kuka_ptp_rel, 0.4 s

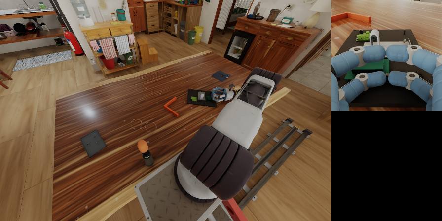R joints 77 85 53 59 105 -55, 616 -510 796, 69 71 -15, 72 -69 1, 0, tips 19 -8 130, 18 7 130, -18 9 131, -18 -9 130. Torso joints 407. Base. Head -34 50. Camera 277 147 1373, 53 -36 -77, -56 -83 0

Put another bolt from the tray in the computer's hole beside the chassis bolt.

GRIP(6.5)
SET_thumb({thumb_x 0.0, thumb_y -1.9, thumb_z -0.8})
SET_index({index_x 0.0, index_y 2.1, index_z -0.7})
SET_middle({middle_x 0.0, middle_y 2.2, middle_z -0.2})
SET_ring({ring_x 0.0, ring_y -2.2, ring_z -0.1})
